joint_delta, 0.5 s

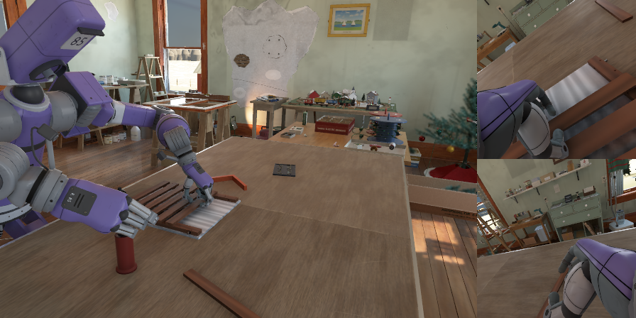R joints 113 67 -74 104 91 -36 61, 606 -177 969, 10 78 -62, 99 -13 -1, 23, tips 16 20 107, 17 73 108, 7 44 74, -10 40 66. L joints 79 72 -57 126 50 -68 54, 465 256 779, -12 -2 -99, -99 3 12, 15, tips 17 -26 107, 17 -68 108, 6 -44 74, -10 -40 66. Torso joints 306. Base. Camera 960 -598 1237, -36 88 -29, 92 39 2

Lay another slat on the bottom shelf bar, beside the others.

Rt500500500i500501500m500500500r500500500 L521505517511531474493500t500500500i500500500m500500499r500500500 B500500500
